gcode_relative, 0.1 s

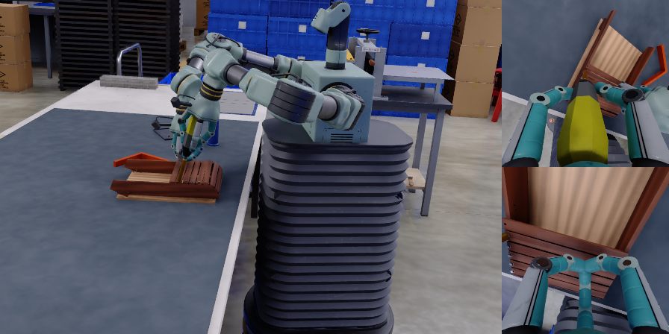R 493 86 73, 1 10 -99, -36 -93 -10, 0, tips 0 -6 132, 5 3 132, -6 3 131. L 475 241 181, 31 -15 -94, 75 -57 34, 27, tips 0 24 147, 14 -18 146, -17 -4 145. Base. Camera 489 1777 652, -11 -94 -33, -99 10 5

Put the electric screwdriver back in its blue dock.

T2 G91 G1 X-4.8 Y2.1 Z-1.0 A-1.5 B-2.3 C0.1 S12.0
